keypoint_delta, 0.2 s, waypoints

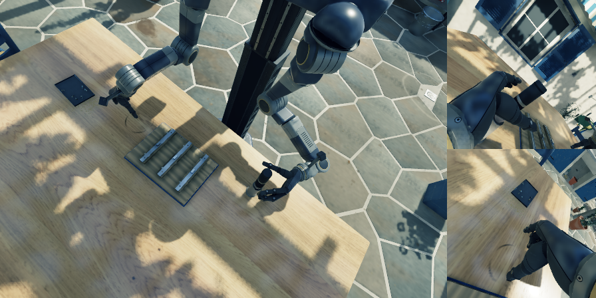R -263 826 540, 15 98 -11, -78 19 60, 72, tips 15 -12 123, 15 106 124, 6 43 74, -10 40 66, -21 39 60. L 269 731 244, -98 5 17, 18 10 98, 96, tips 15 12 123, 21 -104 125, 4 -106 125, -13 -107 122, -28 -104 102. Base. Camera 907, 15 89 42, 99 -17 0

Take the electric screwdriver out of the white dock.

R500500500497501502504499497t500500500i500500500m500500500r500500500l500500500 L473502505499499499500499499t500500500i500498500m500500500r500500500l500501500 B500500500
